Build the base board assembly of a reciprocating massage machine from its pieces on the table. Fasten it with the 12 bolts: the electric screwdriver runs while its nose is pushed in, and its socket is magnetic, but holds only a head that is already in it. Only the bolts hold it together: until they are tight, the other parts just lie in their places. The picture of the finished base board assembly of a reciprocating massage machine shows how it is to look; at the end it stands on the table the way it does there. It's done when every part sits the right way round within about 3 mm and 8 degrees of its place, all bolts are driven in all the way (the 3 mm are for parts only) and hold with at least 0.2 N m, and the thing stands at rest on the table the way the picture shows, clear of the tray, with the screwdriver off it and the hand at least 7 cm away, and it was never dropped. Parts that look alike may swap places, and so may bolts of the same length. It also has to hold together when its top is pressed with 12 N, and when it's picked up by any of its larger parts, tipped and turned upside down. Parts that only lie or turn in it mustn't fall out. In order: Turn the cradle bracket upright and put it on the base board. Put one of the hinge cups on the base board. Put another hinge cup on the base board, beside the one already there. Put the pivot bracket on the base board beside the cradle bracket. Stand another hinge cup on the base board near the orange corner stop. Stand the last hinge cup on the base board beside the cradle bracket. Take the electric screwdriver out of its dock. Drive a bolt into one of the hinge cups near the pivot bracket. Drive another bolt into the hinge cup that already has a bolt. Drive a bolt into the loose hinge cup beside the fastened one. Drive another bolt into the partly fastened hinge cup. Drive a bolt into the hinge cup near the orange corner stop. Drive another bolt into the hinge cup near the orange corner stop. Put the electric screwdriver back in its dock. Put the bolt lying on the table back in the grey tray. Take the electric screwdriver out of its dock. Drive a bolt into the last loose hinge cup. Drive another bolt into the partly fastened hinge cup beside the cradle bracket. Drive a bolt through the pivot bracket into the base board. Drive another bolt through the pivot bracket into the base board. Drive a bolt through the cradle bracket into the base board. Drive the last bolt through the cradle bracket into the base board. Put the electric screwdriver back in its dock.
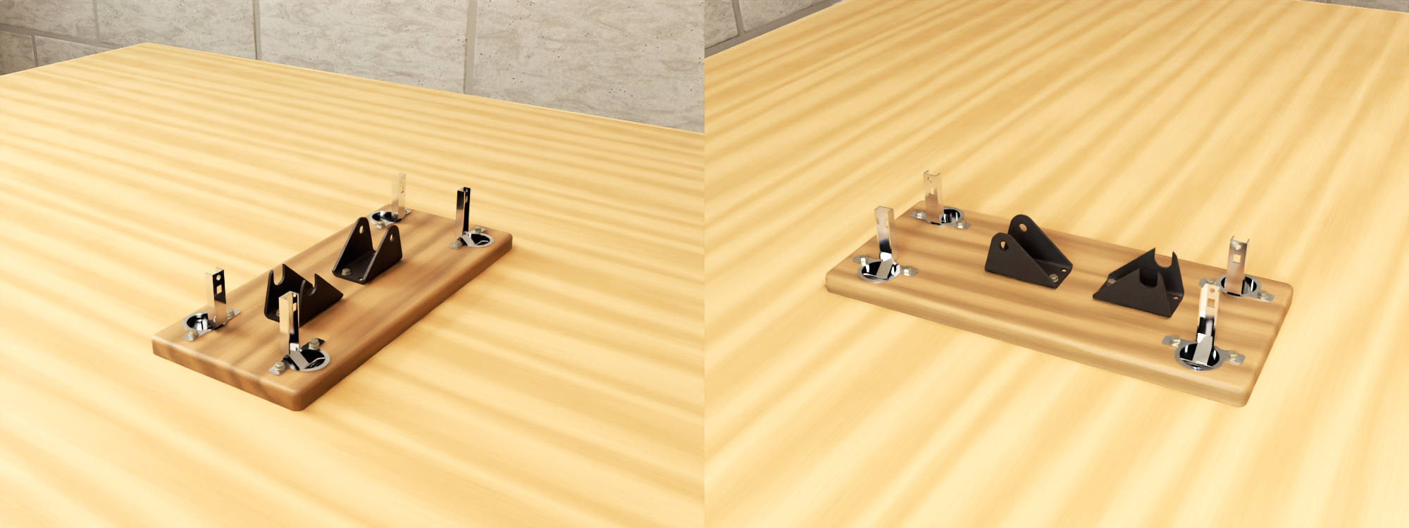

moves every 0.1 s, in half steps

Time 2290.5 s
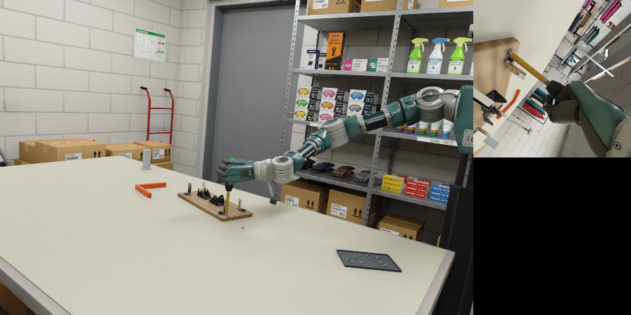C511 R492574553433511573427510432000t535564603i520538567m505536567r491533563l478532560e595534589

hold
hold
Rl500508489
Rr499510491
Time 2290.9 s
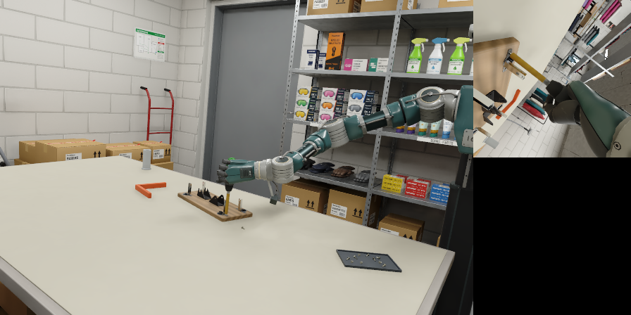C511 R492574553433511573427510432000t535564603i520538567m505536567r491533563l478532560e595534589

hold
hold
hold
hold
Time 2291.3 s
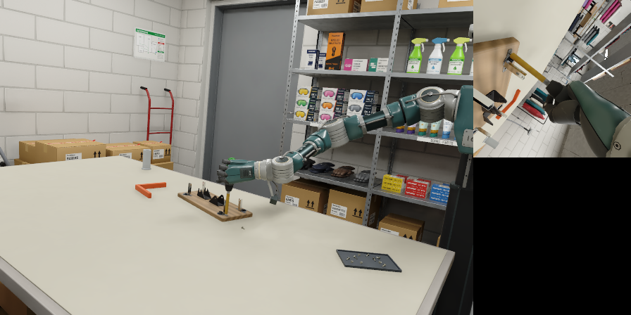C511 R492574553433511573427510432000t535564603i520538567m505536567r491533563l478531560e595534589

hold
hold
R506506499
R506500499
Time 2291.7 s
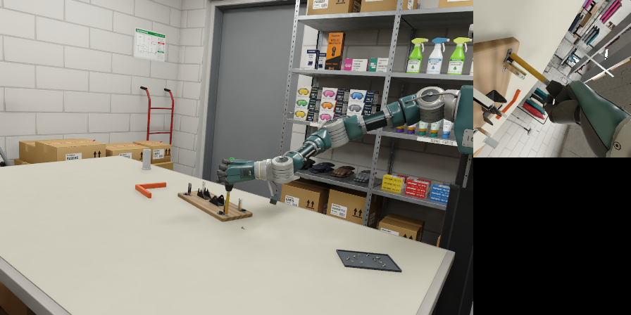C511 R492574553433511573427510432000t535564603i520538567m505536567r491533563l478531560e595534589

R506496499
R506494499m500508492
R504492500i500509489
R504492498
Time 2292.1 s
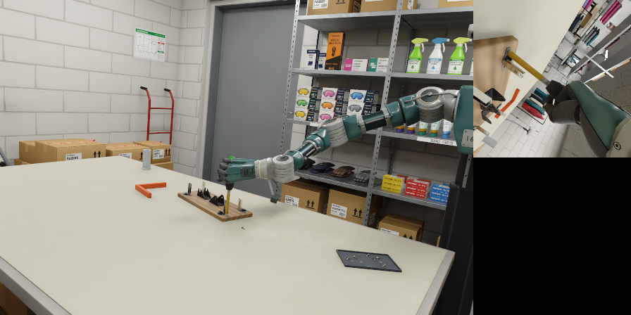C511 R492572553433511573428511432000t535564603i520538567m506536567r491533563l478531560e595533590

hold
hold
R504494500
hold
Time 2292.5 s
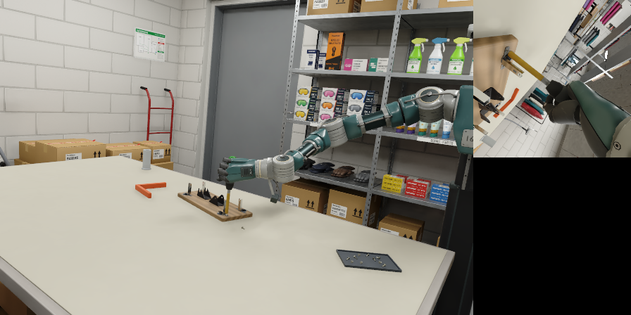C511 R492572552433509573428511432000t535564603i520538567m506536567r491533563l478531560e595533590

Rm500508493
hold
hold
hold
hold
hold
hold
hold
hold
hold
hold
Ri501509489
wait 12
Rr500511491
hold
Rm500508494
hold
R504498498
Rr499511491
Rm499508493
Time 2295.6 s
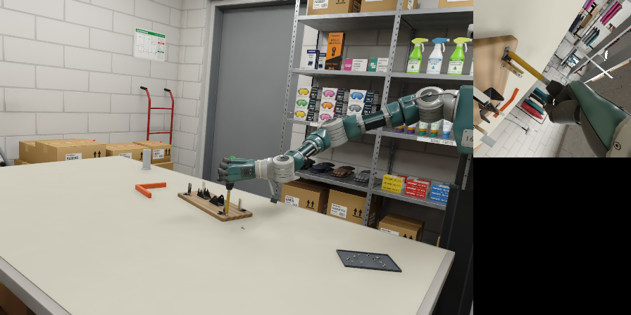C511 R492572552433509573427512432000t535564603i520538567m506537568r491533563l478531560e595533590

Rr498511491
R504500498
R504502498
R503502501
R503504501
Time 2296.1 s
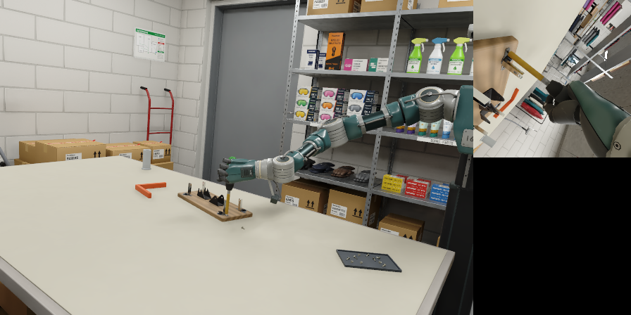C511 R492572552433509573427511432000t535564603i520538567m505537567r491533563l478532560e595533590

R503506501m500508493
R503508501
R504508500
R504508500
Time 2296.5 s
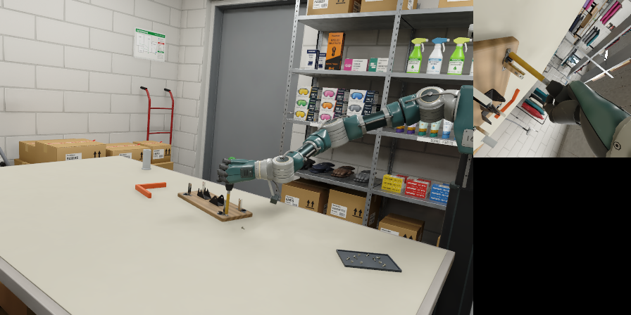C511 R492573552433510573427511432000t535564603i520538567m505536567r491533563l478532560e595533589

Rl501509488
hold
hold
R506506499
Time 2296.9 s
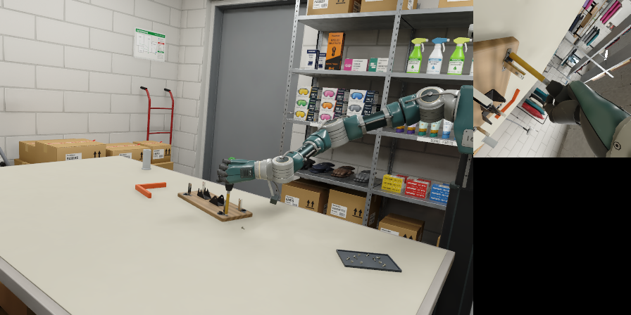C511 R492573553433510573427511432000t535564603i520538567m505537567r491533563l478532560e595534589

R506508499
hold
hold
R504508498
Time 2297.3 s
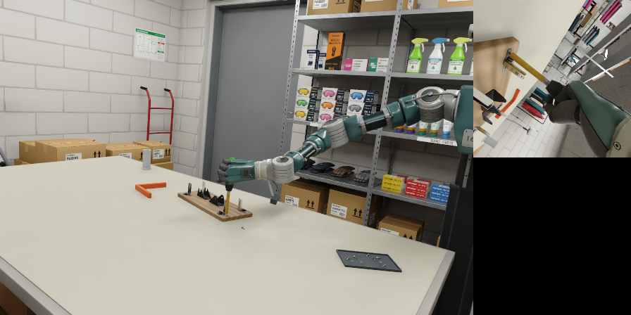C511 R492573553433510573427510432000t535564603i520538567m505537567r491533563l478532560e595534589

hold
Rl500508488
hold
hold
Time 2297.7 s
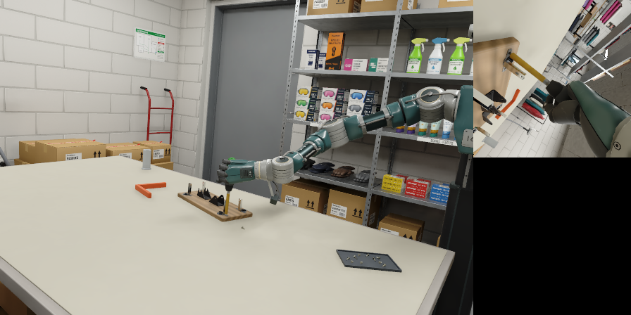C511 R492573553433511573427510432000t535564603i520538567m505536567r491533563l478532560e595534589

R506508499
Rm501508493
hold
hold
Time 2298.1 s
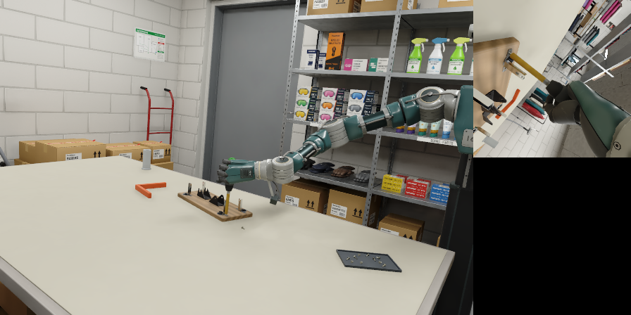C511 R492574553433511573427510432000t535564603i520538567m506537567r491533563l478531560e595534589

R506510498m500508493
hold
hold
hold
